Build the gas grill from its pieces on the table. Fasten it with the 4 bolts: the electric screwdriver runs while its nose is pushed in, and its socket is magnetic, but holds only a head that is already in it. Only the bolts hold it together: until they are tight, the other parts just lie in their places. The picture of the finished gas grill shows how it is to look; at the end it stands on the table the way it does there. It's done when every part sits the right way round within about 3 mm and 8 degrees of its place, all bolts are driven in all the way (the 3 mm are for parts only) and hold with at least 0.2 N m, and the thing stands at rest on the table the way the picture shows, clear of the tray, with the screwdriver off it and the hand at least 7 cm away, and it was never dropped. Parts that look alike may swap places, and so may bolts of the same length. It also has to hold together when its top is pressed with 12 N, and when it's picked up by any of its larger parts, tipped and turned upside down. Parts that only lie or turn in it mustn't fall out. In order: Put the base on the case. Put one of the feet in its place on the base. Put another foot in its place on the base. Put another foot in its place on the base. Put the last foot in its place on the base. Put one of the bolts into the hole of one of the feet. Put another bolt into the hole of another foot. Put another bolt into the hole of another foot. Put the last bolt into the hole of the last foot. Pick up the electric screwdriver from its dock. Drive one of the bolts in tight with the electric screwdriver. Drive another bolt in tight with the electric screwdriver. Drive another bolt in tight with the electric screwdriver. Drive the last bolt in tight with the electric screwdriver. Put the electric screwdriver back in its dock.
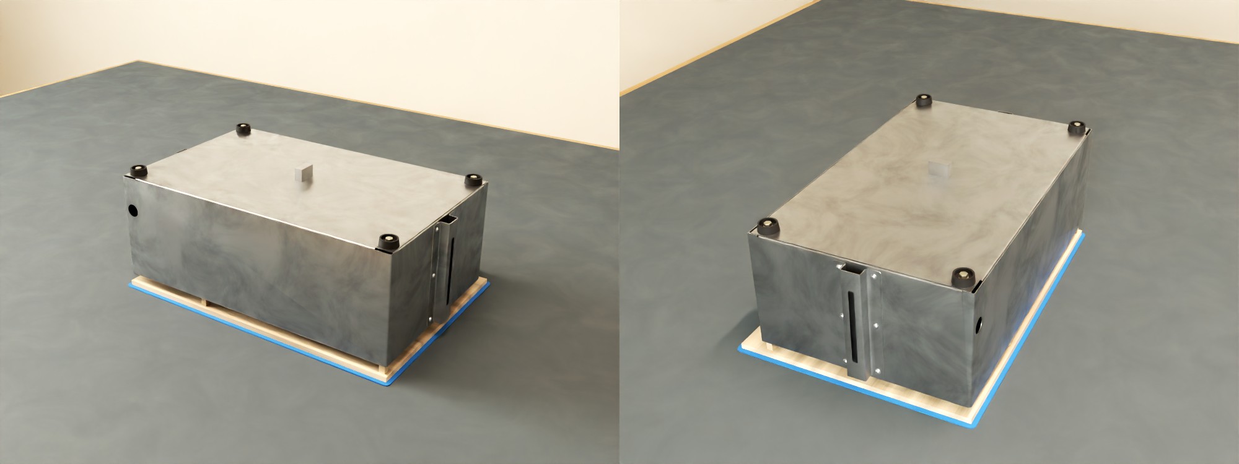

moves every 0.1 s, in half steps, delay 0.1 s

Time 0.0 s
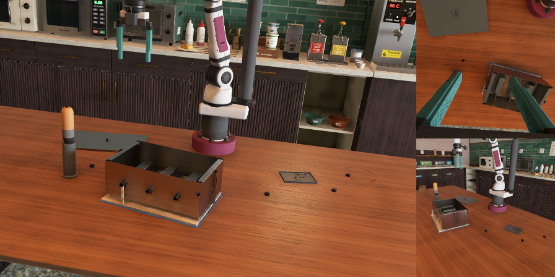C520 R446559579501600498599499483080

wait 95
R497506503500500500494
R493520513500498500500
R485538525500496500481
R474558537500496500500
R468572546500494500485
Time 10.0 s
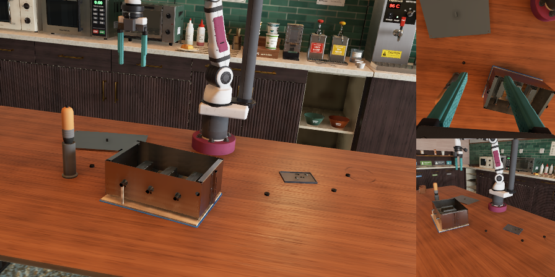C520 R444566583501600498599499485061

R466578551500494502500
R466580553500494502486
R465580555502494500500
R465580555501494502493
R463580555501494502500
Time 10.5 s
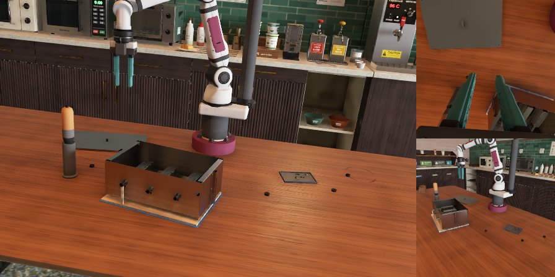C520 R434587597502600498599498490027

R463580557501494502500
R463582557501492502500
R465584555501492502500
R466584553501494502500
R464580551501494502500
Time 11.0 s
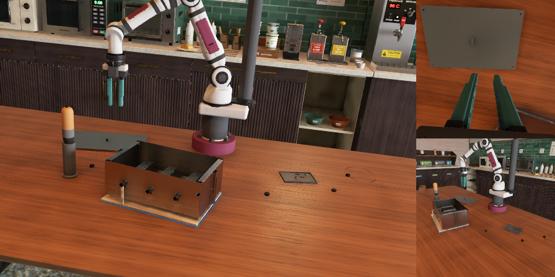C520 R425609612501600498600499496027

R465576549501494502500
R466566545501494502500
R475550535
R484532523501498502500
R491514510
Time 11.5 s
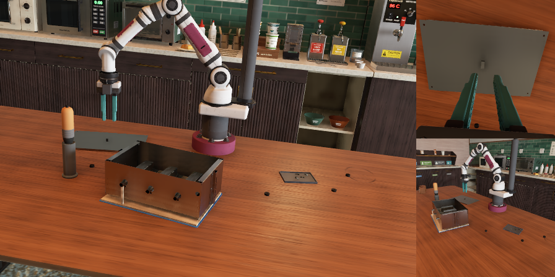C520 R417626623501600498600499501027

hold
hold
hold
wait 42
R500506500500500500497
R499522498
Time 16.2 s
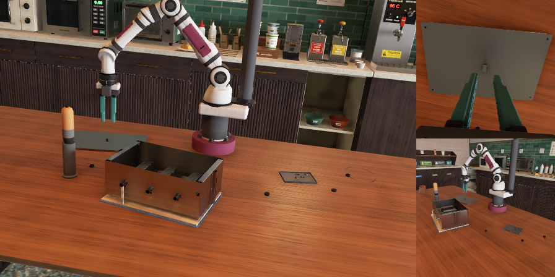C520 R416627623500600499600500501027

R499538496500500500490
R499554496500500500496
R499560496
R499552498
R499540498
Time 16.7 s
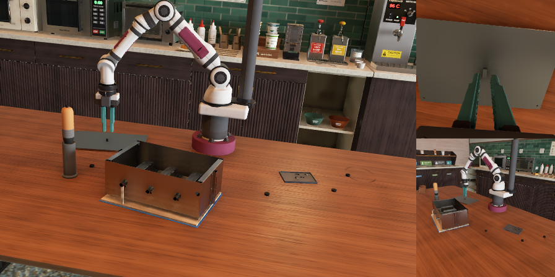C520 R416639623501600499600499501017

R499528498
R498520500500498500504
R500510500
R500504500500500500497
R500500500
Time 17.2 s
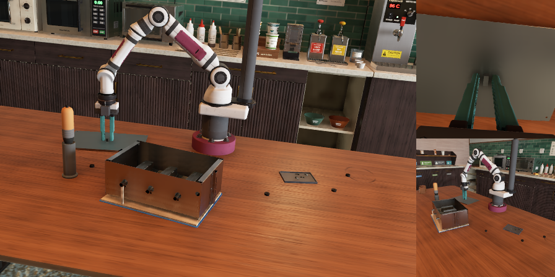C520 R416646622501600499600499502021

hold
R500498500500500500479
hold
R500500500
hold
hold
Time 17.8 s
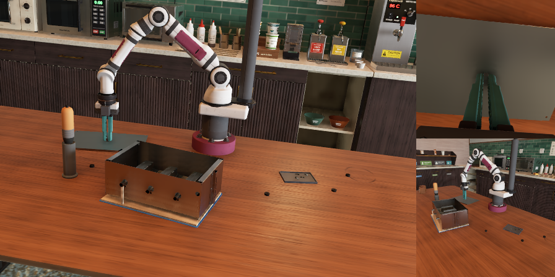C520 R416646622501600499600499501007

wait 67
R500496500
R500480500
R500460498
R507440487500502500500
R517430473500504500500
R530426456500504500500
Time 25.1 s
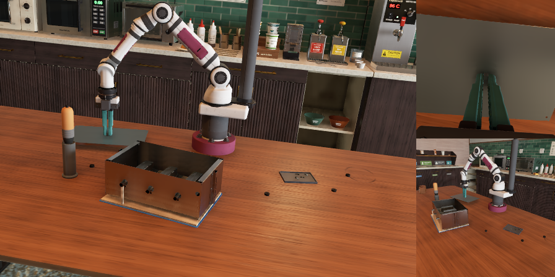C520 R416638621501600499600499501007

R541424442500506500500
R548424434500508500500
R551428430499508498500
R554432427499508498500
R556440424499510498500
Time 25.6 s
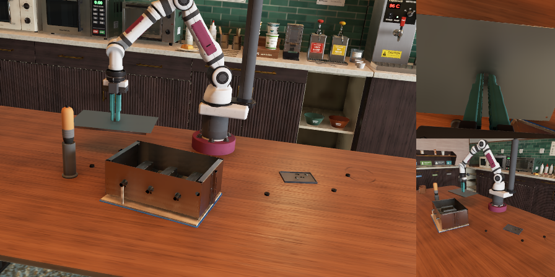C520 R427618606500600500600500495007

R560456416498510500500
R563468415498510500500
R567472416499510498500
R569474416499508498500
R567474416498508500500
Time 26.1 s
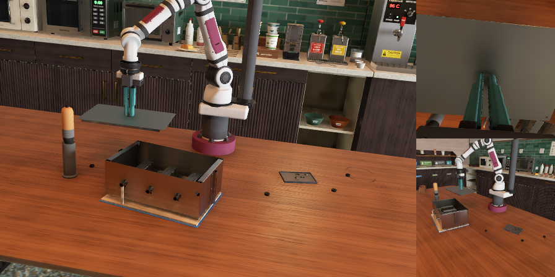C520 R444607585500600500599500485007

R565472413496510499500
R563470413497510497500
R563474415499510498500
R563488413499510498500
R566504411496510499500
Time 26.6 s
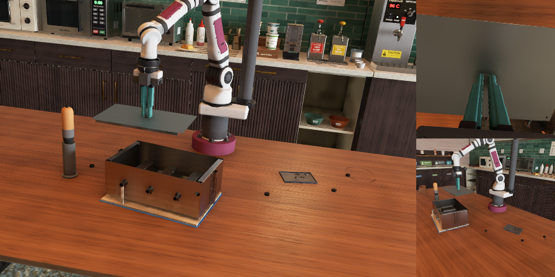C520 R461600563500600500597500477007

R563518413496510499500
R561528414499510498500
R557538420499510498500
R550544432496508499500
R532542456
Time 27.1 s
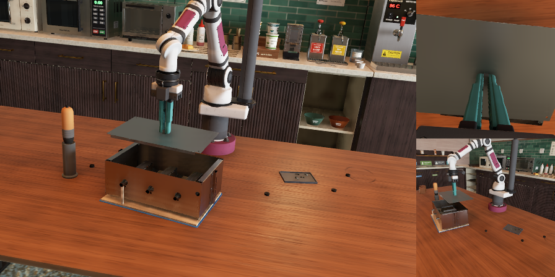C520 R477606540500600501595500467007

R515534481
R506518493
hold
R500500500
hold
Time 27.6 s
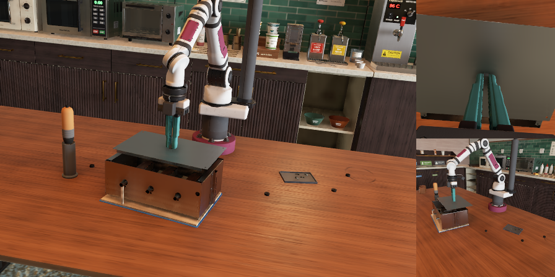C520 R482613534500600499594499466007

hold
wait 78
R499498498
R496500484
R491502471502502499500
R489502460
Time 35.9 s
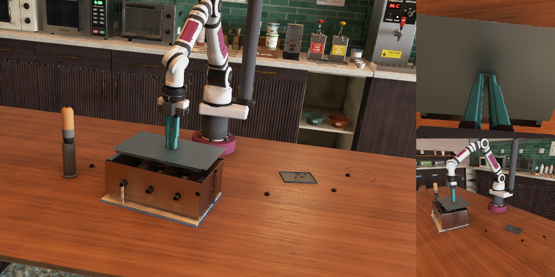C520 R482614533500600499594499466007

R489504460502502500500
R493508471502500500500
R496512484502500499500
R498510491502500499500
R497506495
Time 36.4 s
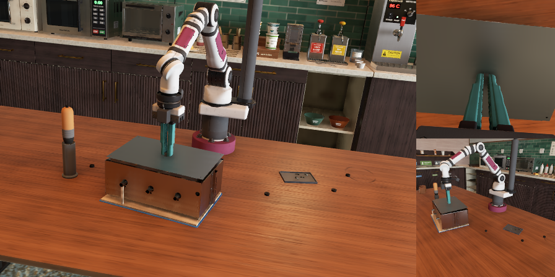C520 R479616525502600503594499465007

R497502495
R499502496498500500500
R499502496496500501500
R499504496493500502500
R499504496493500502500
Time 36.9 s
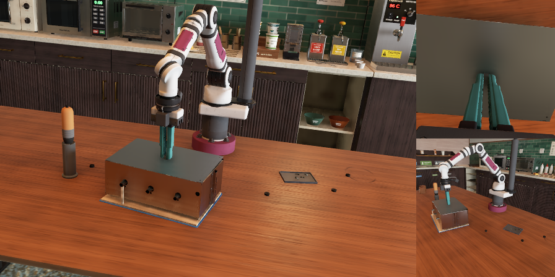C520 R479617524502600502594499465007

R499504496495500503500
hold
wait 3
R499500496498500500500
hold
hold
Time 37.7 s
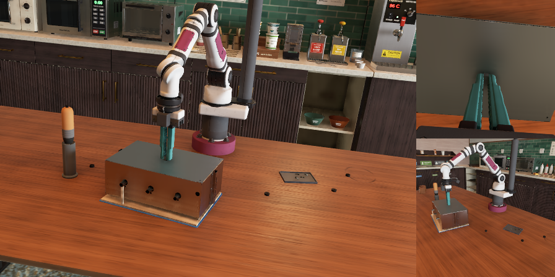C520 R479618524500600499594499465007

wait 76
R499502498498500501515
R499502498498500501513
hold
R499502498
R500502500500500500500
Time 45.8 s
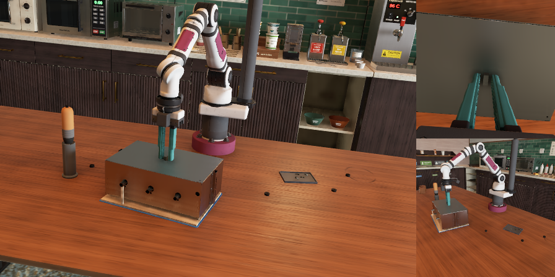C520 R479618524500600498594499465020

R500500500
hold
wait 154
R502492500
R504472501
R523460508498498500505
